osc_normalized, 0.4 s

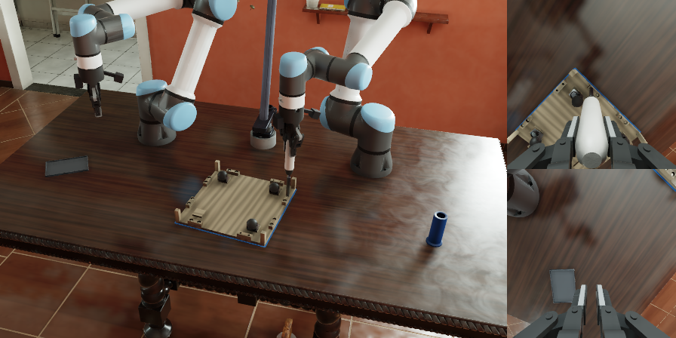R 371 -466 276, 1 0 -100, 87 50 1, 11. L 344 166 213, 0 1 -100, 79 62 0, 30. Camera 1724 401 1075, -80 -20 -56, -25 97 1

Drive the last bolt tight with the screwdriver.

[0.000, 0.000, 0.000, 0.000, 0.000, 0.000, 0.74, 0.000, 0.000, 0.000, 0.000, 0.000, 0.000, 0.51]
